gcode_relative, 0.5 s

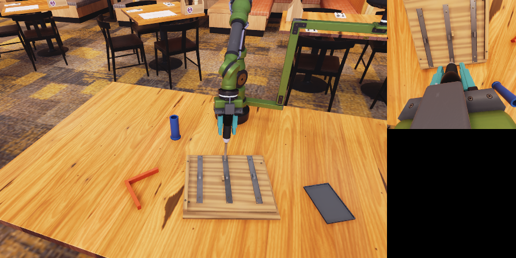R 339 40 163, 23 7 -97, 35 -94 2, 39. Camera 1059 164 720, -75 -26 -60, -31 95 -2

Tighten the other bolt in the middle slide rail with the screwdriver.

G91 G1 X-1.2 Y1.5 Z-2.0 A0.0 B0.0 C0.0 S29.2
